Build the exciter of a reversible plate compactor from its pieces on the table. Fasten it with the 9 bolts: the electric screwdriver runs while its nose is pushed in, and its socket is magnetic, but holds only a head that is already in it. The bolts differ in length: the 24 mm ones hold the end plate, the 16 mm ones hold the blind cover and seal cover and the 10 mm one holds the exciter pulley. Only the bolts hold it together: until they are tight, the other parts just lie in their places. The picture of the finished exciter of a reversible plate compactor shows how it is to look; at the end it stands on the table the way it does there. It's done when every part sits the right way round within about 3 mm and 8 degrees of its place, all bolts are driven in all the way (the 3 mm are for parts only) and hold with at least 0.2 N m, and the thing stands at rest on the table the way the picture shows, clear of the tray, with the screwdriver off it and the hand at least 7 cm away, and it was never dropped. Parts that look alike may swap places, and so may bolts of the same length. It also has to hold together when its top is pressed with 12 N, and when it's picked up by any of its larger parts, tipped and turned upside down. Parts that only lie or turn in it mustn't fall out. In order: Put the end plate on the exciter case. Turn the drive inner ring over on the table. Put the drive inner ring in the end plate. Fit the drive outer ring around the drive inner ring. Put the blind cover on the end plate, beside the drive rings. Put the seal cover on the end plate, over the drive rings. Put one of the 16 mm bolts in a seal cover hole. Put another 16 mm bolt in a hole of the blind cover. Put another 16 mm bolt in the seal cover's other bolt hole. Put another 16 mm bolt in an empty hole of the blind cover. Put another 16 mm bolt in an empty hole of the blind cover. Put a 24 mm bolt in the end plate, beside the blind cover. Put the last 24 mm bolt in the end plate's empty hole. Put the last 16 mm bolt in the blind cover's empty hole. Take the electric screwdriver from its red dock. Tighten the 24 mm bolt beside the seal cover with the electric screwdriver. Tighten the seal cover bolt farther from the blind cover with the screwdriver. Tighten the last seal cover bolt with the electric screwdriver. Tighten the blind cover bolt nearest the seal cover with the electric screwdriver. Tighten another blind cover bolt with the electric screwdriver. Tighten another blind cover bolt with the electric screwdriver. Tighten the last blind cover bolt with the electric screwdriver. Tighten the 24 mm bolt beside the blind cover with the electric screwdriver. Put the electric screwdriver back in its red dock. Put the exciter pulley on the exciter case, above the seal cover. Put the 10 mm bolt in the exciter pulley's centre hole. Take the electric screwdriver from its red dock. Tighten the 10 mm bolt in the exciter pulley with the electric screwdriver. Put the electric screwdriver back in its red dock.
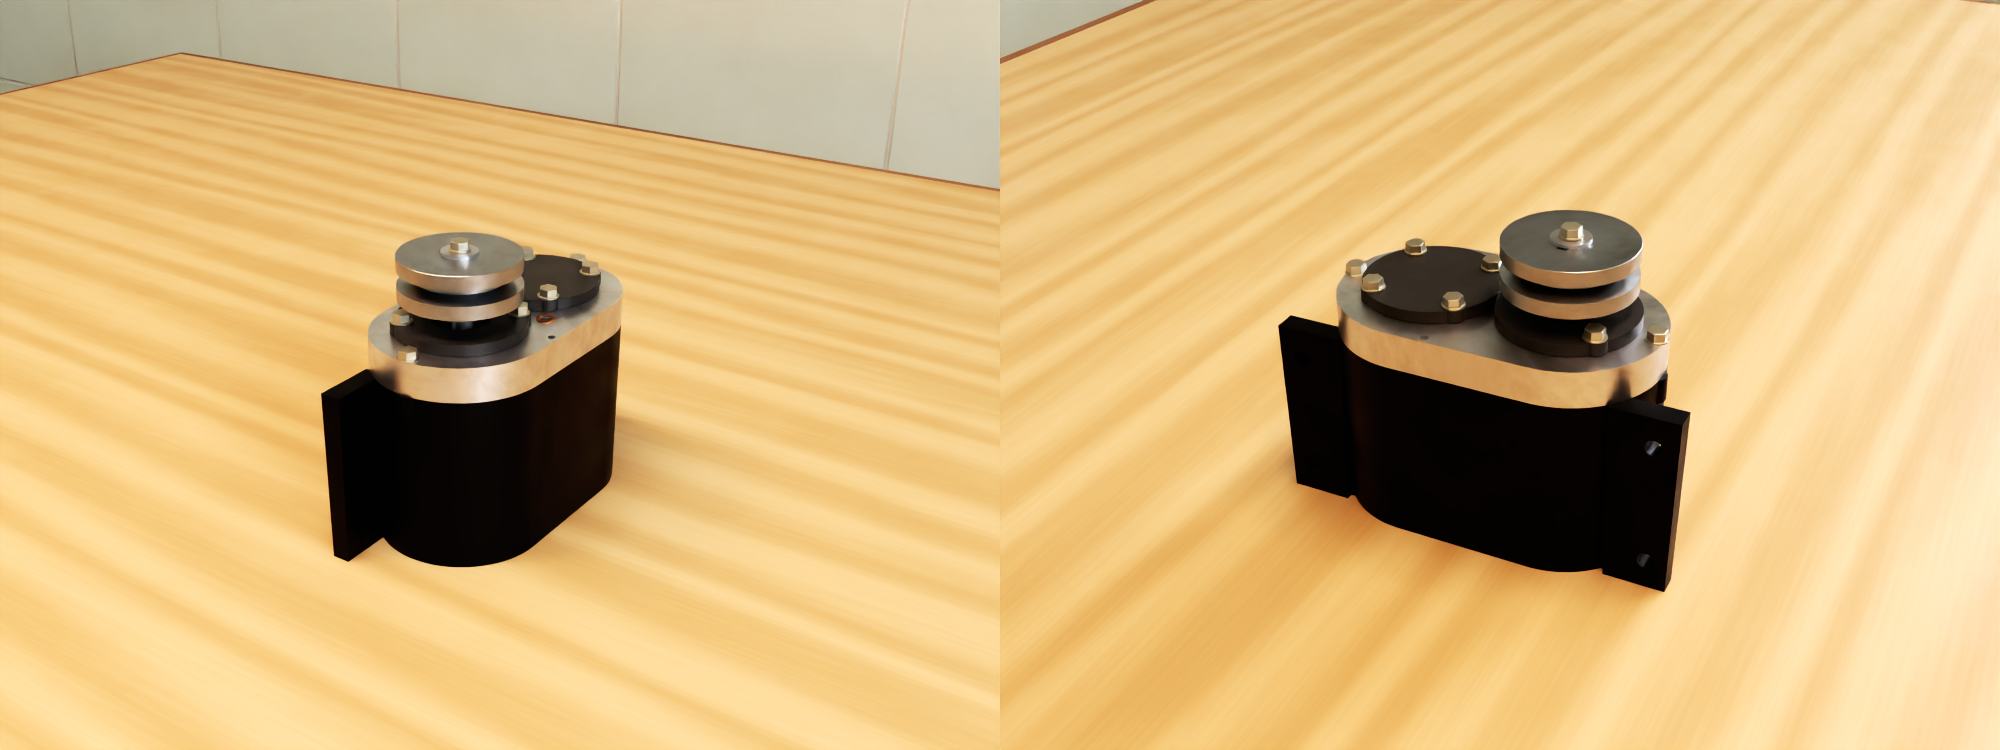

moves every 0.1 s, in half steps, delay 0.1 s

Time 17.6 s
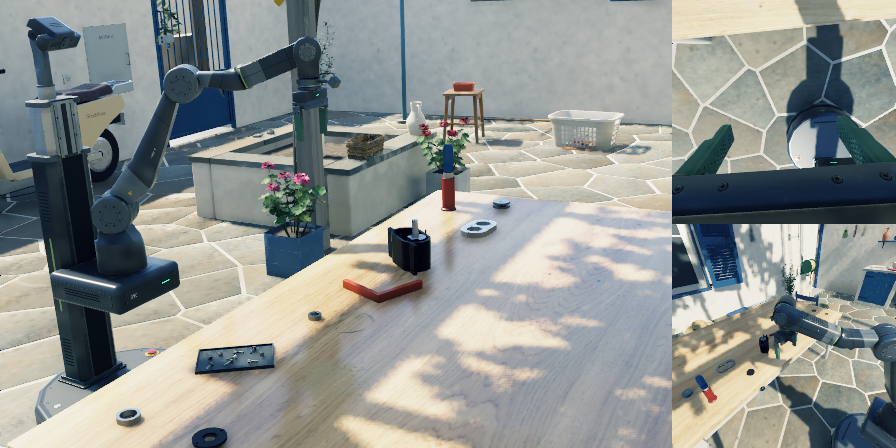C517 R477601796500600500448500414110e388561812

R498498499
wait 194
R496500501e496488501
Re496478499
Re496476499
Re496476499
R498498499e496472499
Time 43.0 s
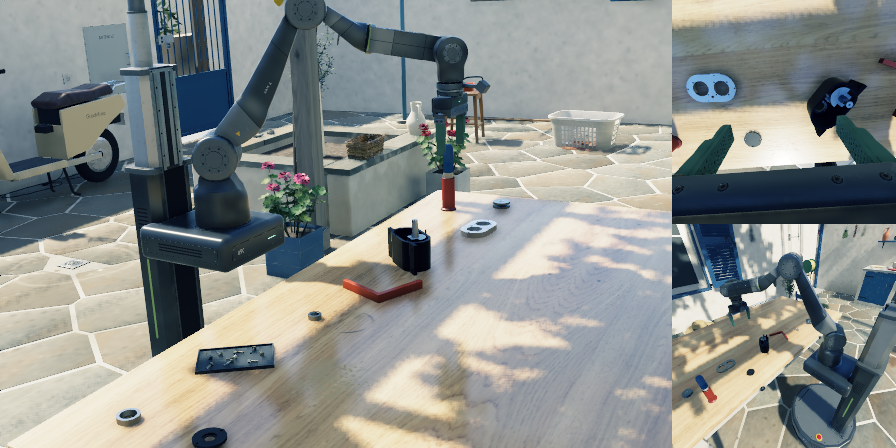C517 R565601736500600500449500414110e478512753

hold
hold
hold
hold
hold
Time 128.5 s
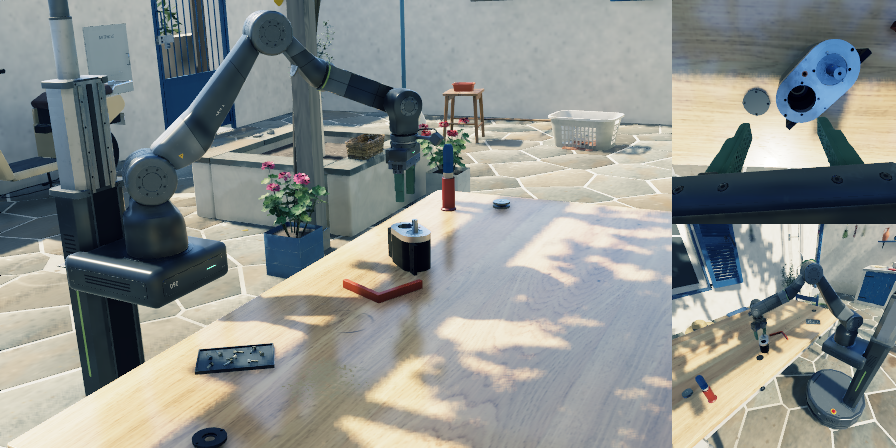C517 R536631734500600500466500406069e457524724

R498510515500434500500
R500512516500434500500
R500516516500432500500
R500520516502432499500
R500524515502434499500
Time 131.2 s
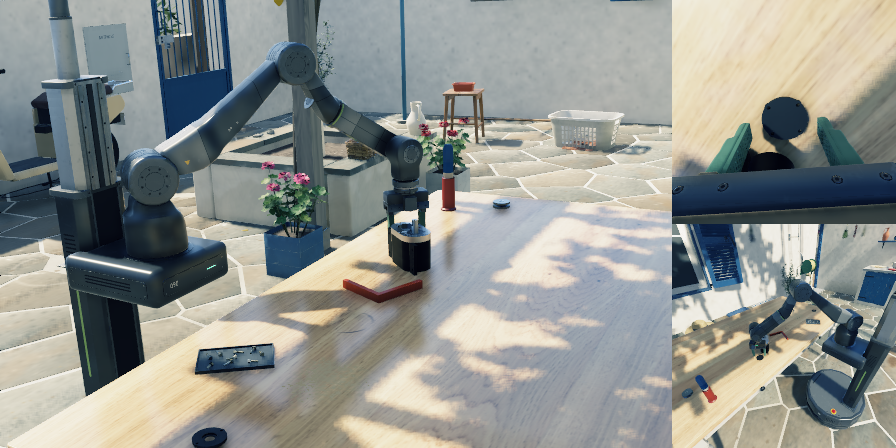C517 R537663749500600500598500521069e468544736

R498526499
R498520499
hold
R498502501
R498498501
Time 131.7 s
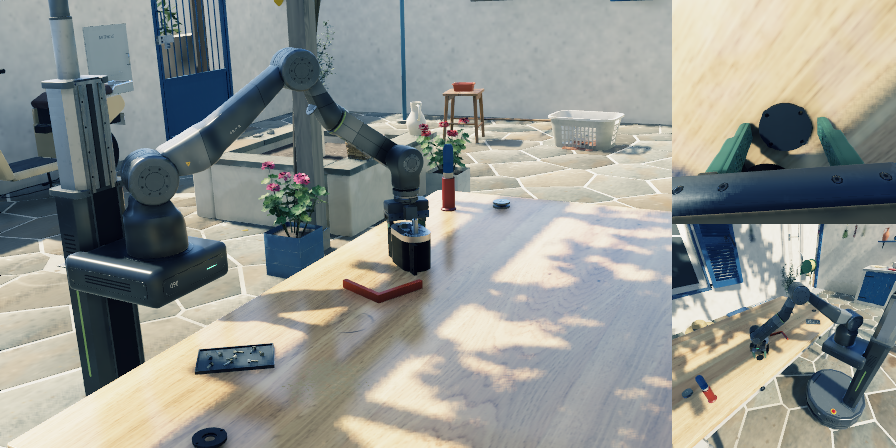C517 R537669749500600500597500523069e470547737

hold
hold
hold
R498498499500498500460
R498498499500498500460
R498498501500500500460
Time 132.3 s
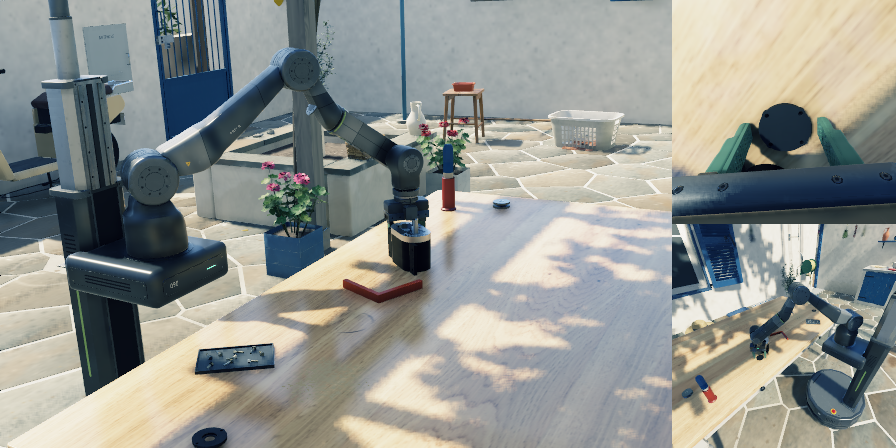C517 R537669749500600500597500524069e470547737

R498498501500500500460
R498498501500500500490
R498498499499500498490
R498498499499500498490
hold
hold
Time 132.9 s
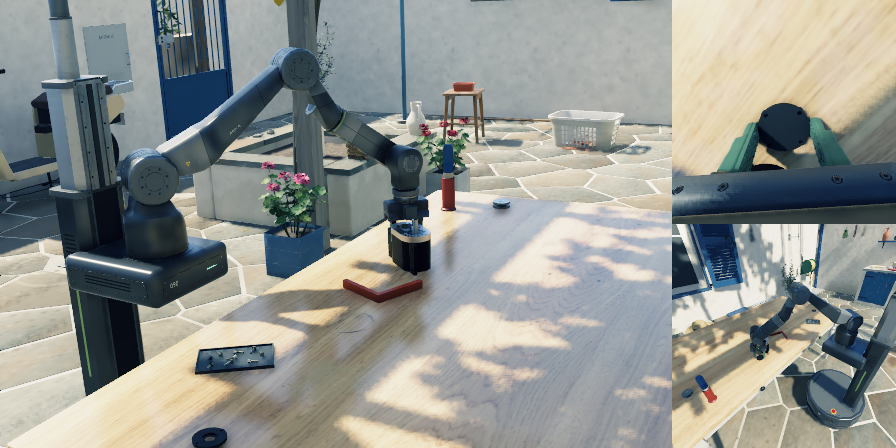C517 R537669749500600500597500524054e470547737

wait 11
R498488501
R498472501
R498454501
R498442499
R499434498
R499432498
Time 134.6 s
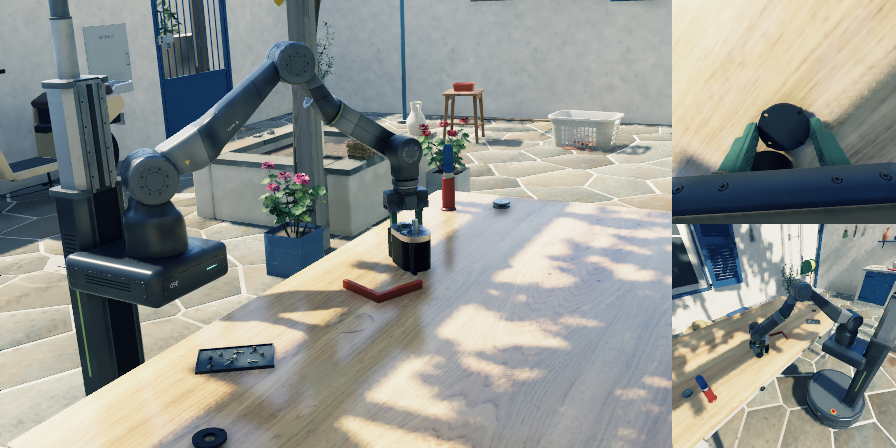C517 R537659749500600499597500524054e466540735

R499432498
R497434497
R495442483
R495452466500496500500
R491468444500494500500
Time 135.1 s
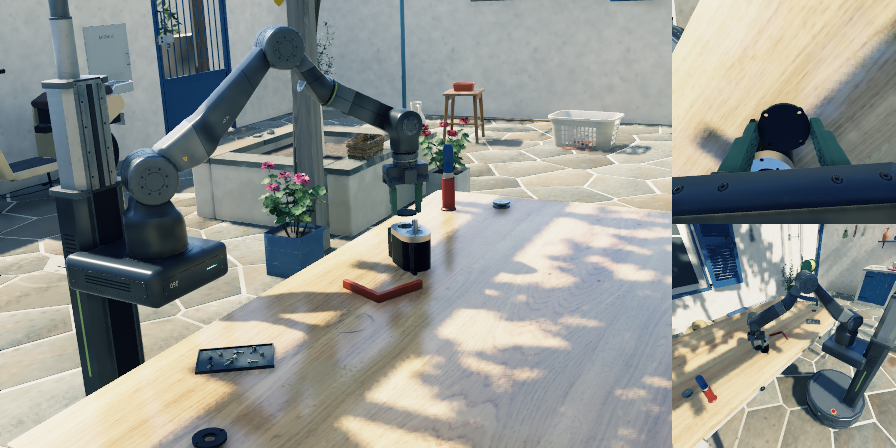C517 R537644747500600499597500524054e461533732

R491482428500492500500
R492492425500492500500
R492498434500494500500
R494508454500496500500
R495520474
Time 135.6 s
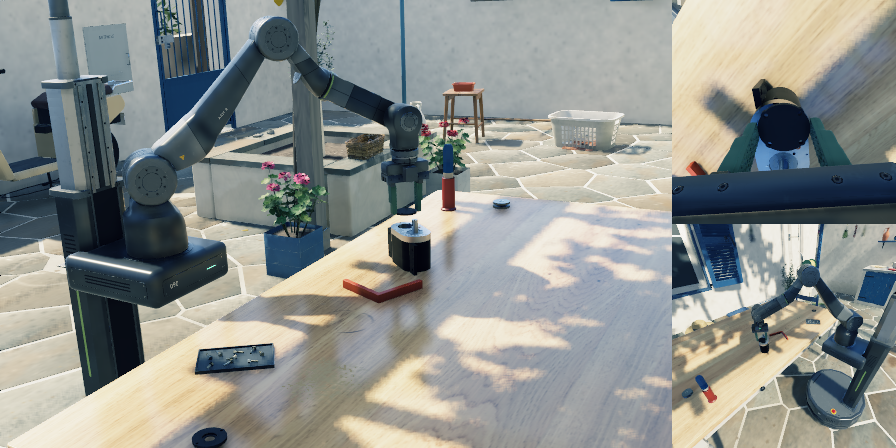C517 R535640730500600500595500530054e460527723

R497526488
R496524495500498500500
R498514499
hold
R498498501
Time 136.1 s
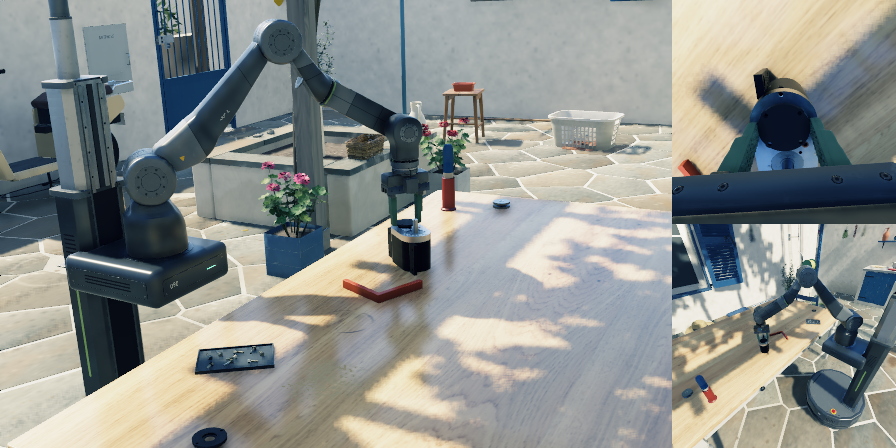C517 R535646726500600500595500532054e462530722

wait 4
R498500499
R498502499
R498504499
R498504499
R498504499
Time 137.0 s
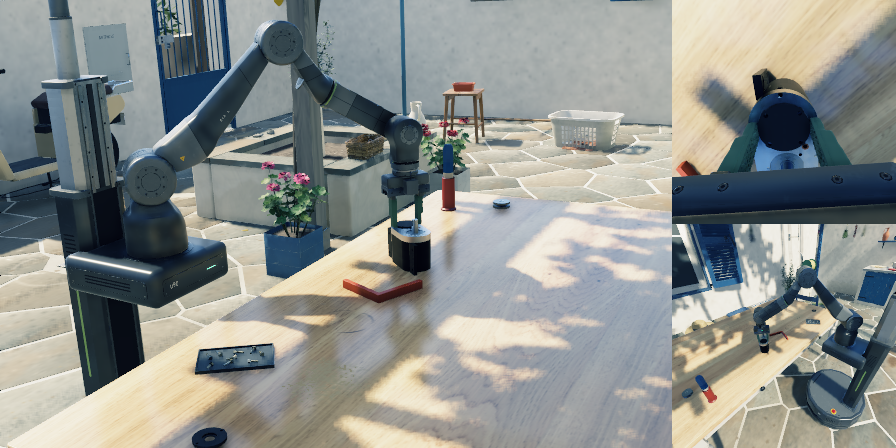C517 R535647726500600500595500532054e463530722

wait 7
R496502499
hold
R494502500
R496500499
R498500499
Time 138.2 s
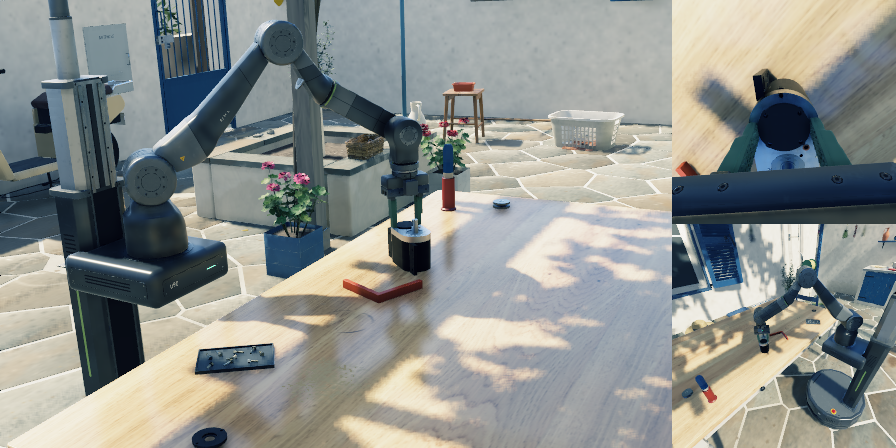C517 R535647726500600500595500532054e462530722

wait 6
R498500499500500500514
R498500499500500500509
hold
hold
hold
hold
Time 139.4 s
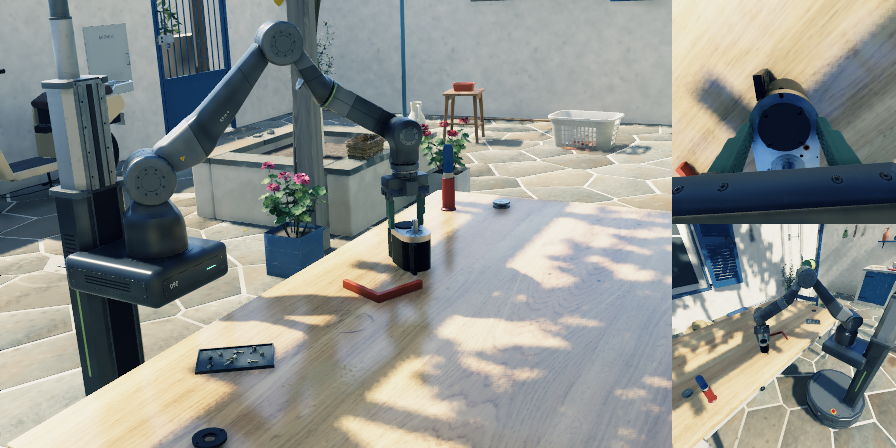C517 R535647726500600500595500532063e463530722

hold
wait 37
R498488501
R496470499500500500506
R494454493
R489448484
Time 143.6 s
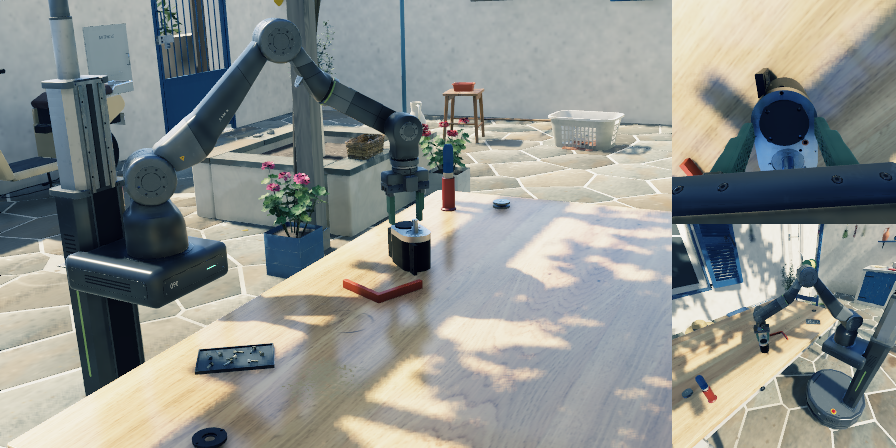C517 R535643726500600500595500532063e461529722

R480454464500502500500
R469466440
R462476421500504500500
R457482410500504500500
R454486407500504500500
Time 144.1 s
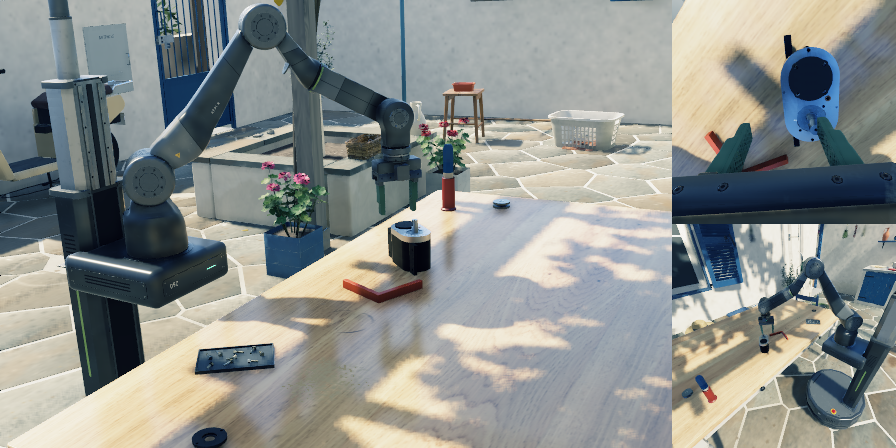C517 R527633709500600500596500529069e453518712

R452488408500504500500
R451488406498504501500
R451486406498504501500
R453486405500504500500
R456486406500504500500
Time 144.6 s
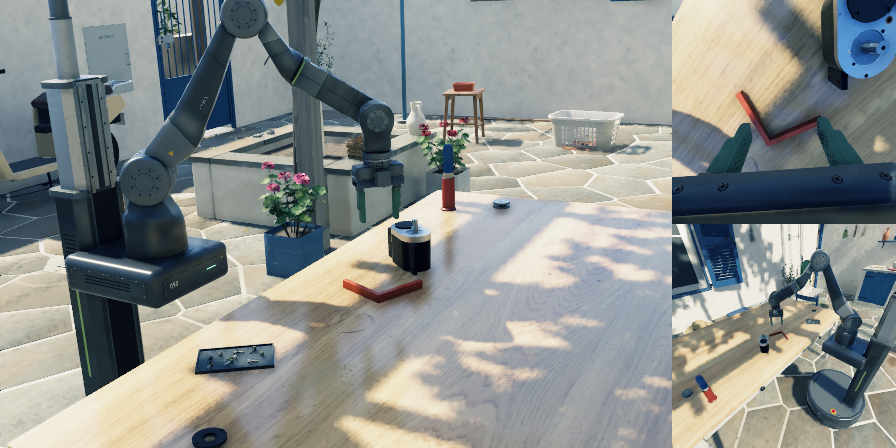C517 R515631686500600500597500526069e447513702

R455486405500504500500
R453486405498504501500
R453488405498506501500
R452492408
R452494408500504500500
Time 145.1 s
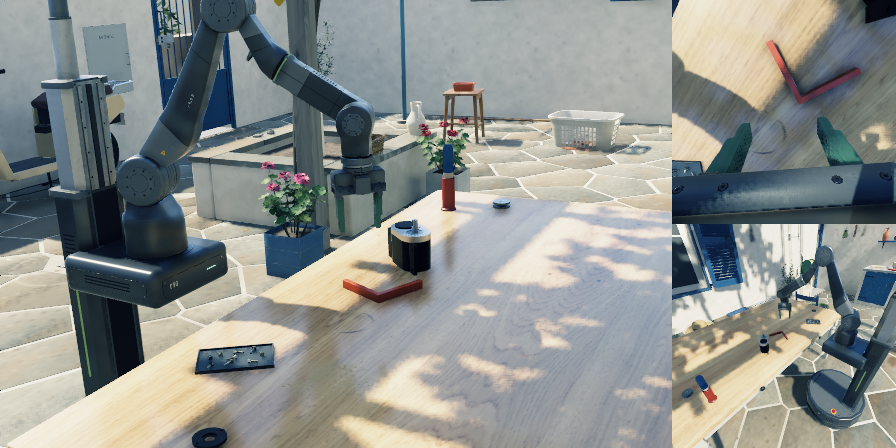C517 R503628660500600500598500522069e440509690

R452496409500504500500
R452498408498504501500
R451502406498504501500
R453504405500506500500
R453508405
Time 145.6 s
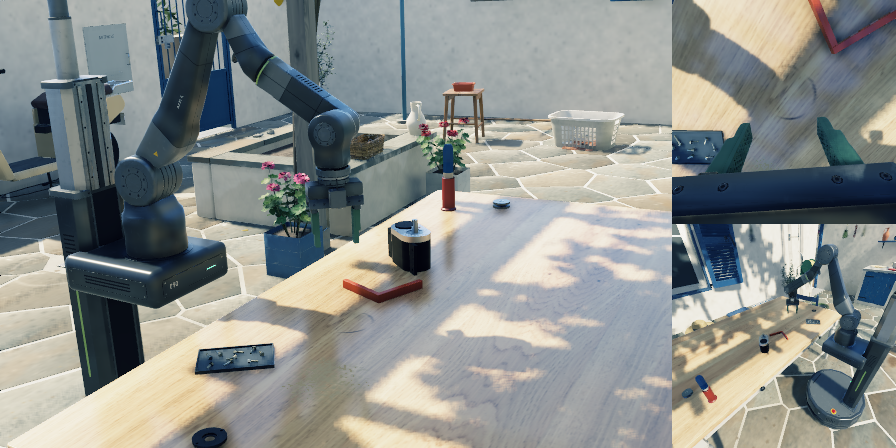C517 R491628635500600500598500518069e435508678

R454510407498504501500
R454512409498504501500
R457514410498504501500
R457514410498504501500
R455514411500504500500
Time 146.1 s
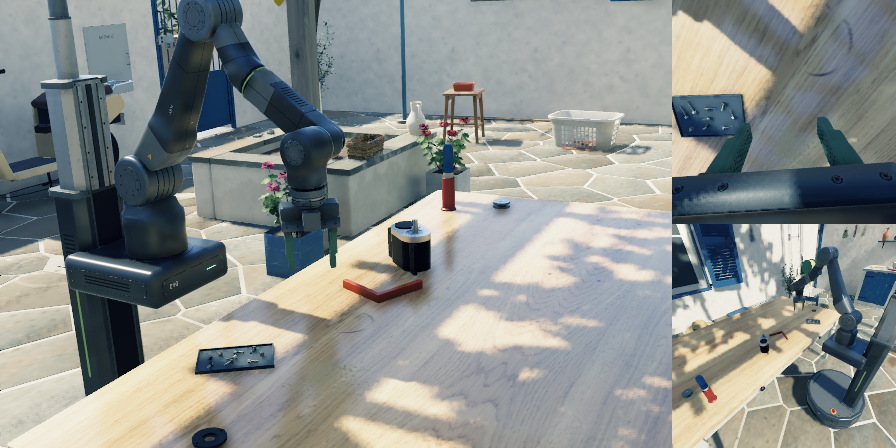C517 R477632607500600500599500514069e433512662

R453516411499506498500
R454520409
R456522408498504501500
R456524408498504501500
R456524408498504501500
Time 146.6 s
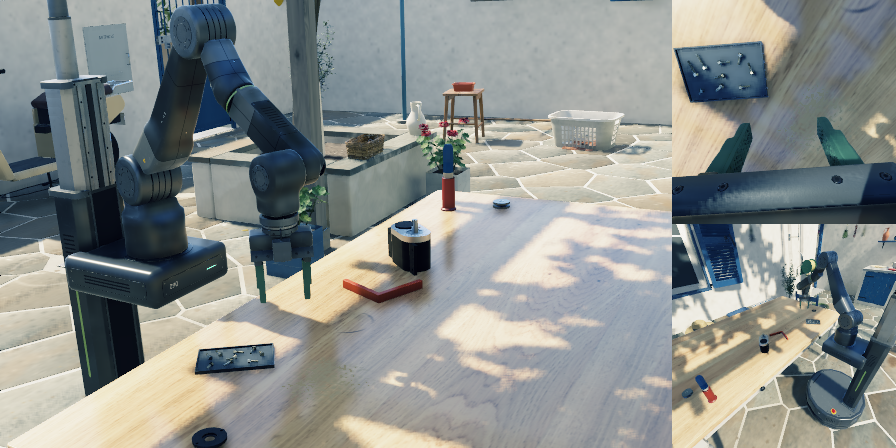C517 R467637585500600501600500510069e432518649

R457524410500504500500
R458524414500504500500
R457524412498504501500
R457524410498504501500
R457526410498504501500
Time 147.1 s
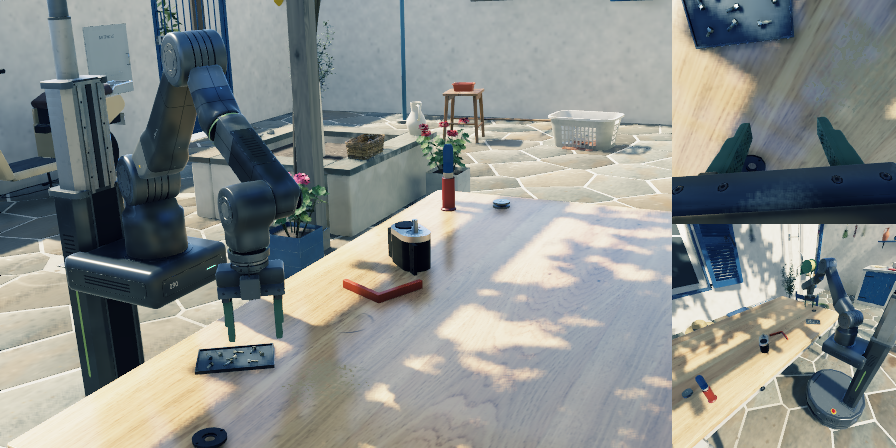C517 R455644560500600501600500506069e429529632

R457526412498504501500
R457526412498504501500
R455526413499506498500
R459526420
R467524432498502501500
